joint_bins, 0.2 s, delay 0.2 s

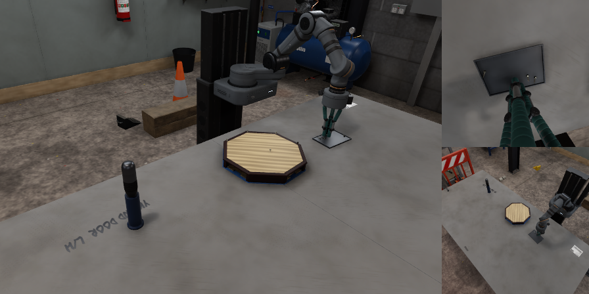R joints -55 63 34 99 -14 54 -46, 532 70 16, 0 0 -100, 41 -91 0, 8. Torso joints 610. Base. Camera 1183 -1152 715, -63 58 -52, 66 75 4

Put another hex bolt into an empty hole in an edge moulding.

128 128 127 128 128 129 128 17 128 128 128 128
